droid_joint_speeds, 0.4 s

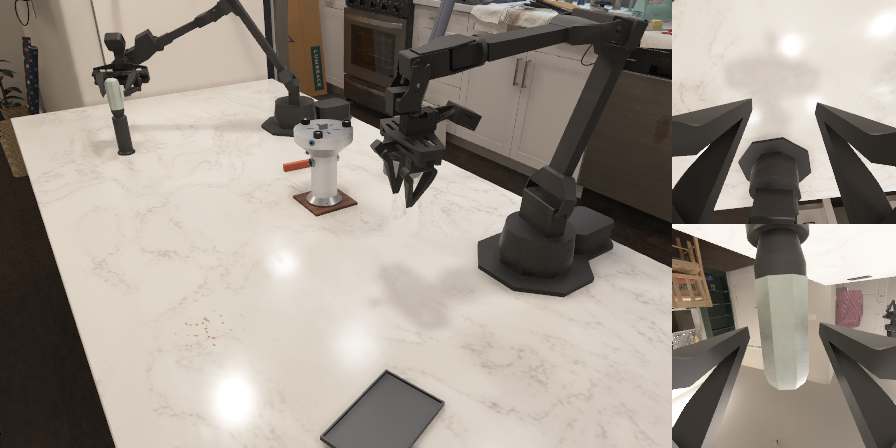R joints -30 33 82 77 86 66, 575 -536 172, 46 86 -23, -88 47 2, 56. L joints 16 -15 113 0 82 2, 327 393 189, 0 0 -100, -25 -97 0, 51. Camera 831 974 565, -47 -73 -49, -84 54 0

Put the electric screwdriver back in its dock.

[-0.19, -0.04, -0.07, -0.09, 0.18, 0.04, 0.15, 0.00, 0.00, 0.00, 0.00, 0.00, 0.00, 0.23]
